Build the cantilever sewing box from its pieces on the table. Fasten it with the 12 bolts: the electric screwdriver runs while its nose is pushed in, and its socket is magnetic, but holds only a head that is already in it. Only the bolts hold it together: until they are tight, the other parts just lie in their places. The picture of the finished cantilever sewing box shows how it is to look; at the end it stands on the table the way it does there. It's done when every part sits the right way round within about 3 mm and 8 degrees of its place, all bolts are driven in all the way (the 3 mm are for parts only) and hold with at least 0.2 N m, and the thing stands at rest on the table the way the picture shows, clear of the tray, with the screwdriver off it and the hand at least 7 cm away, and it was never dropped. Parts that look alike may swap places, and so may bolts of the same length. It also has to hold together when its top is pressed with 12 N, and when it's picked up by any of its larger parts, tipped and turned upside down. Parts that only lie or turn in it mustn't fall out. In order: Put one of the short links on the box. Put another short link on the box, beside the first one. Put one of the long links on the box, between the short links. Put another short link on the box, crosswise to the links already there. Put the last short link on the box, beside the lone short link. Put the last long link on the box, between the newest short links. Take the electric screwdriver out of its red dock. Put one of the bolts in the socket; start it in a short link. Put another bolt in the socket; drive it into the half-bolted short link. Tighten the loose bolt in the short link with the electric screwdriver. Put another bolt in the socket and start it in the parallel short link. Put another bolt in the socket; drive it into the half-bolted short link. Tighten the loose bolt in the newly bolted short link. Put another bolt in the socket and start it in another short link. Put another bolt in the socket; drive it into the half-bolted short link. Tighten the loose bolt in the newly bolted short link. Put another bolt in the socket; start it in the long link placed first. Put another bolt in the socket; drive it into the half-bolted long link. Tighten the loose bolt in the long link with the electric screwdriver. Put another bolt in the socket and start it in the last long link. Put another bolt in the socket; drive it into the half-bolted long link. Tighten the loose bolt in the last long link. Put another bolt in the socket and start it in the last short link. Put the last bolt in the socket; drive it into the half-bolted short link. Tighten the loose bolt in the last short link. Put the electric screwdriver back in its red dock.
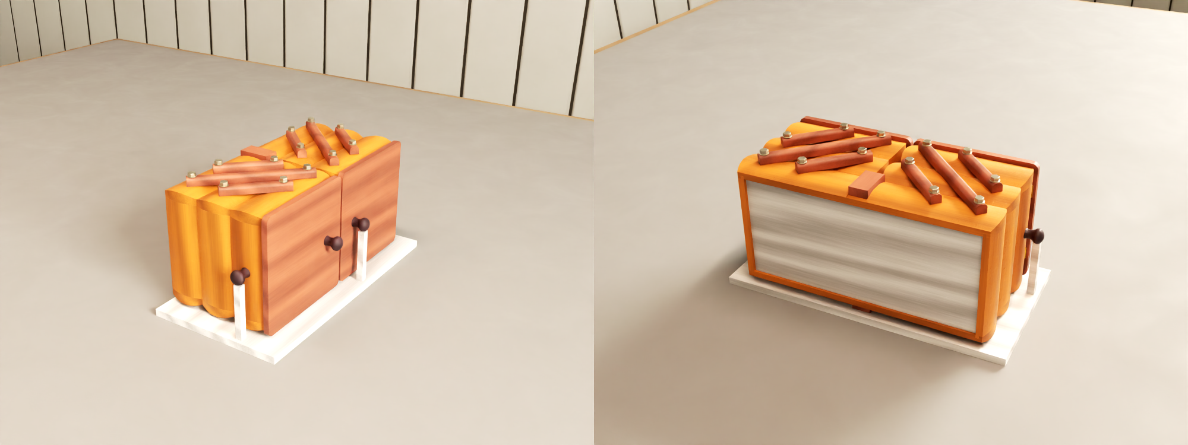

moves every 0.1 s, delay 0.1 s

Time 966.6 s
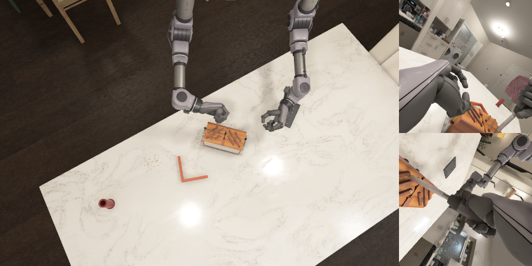C573 R530774337553524419583507556000t563597578i520533577m505529563r490528560l473540571e482751439 L573790345406522473476517596001t515465608i522442610m505456574r489460566l473463559e613752456

R497506502
R497507502
R499504500
R500504500
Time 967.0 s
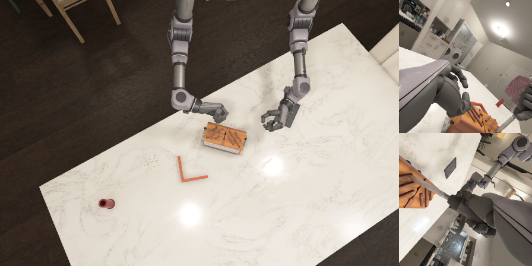C573 R529775337553524419583507556000t563597578i520533577m505529563r490528560l473540571e482751439 L573790345406522473476517596001t515465608i522442610m505456574r489460566l473463559e613752456

R500505501l500500498
R500505501
R500505501
hold
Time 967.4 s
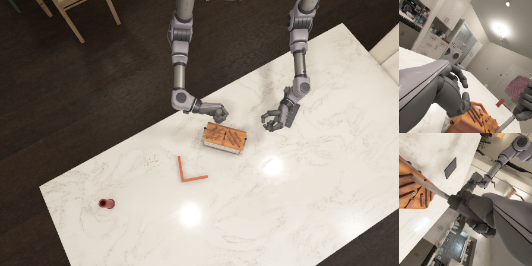C573 R530776337553525419583507556000t563597578i520533577m505529563r490528560l473540571e482751439 L573790345406522473476517596001t515465608i522442610m505456574r489460566l473463559e613752456

hold
hold
hold
R500504501
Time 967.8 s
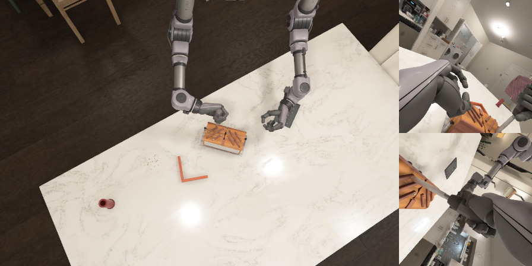C573 R530776337553525419583507556000t563597578i520533577m505529563r490528560l473540571e482751439 L573790345406522473476517596001t515465608i522442610m505456574r489460566l473463559e613752456

hold
hold
hold
hold
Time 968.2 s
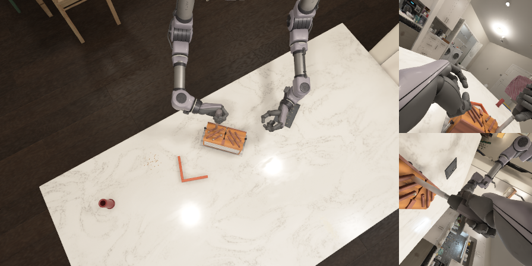C573 R530776337553525419583507556000t563597578i520533577m505529563r490528560l473540571e482751439 L573790345406522473476517596001t515465608i522442610m505456574r489460566l473463559e613752456

R499503501
hold
hold
R499503501
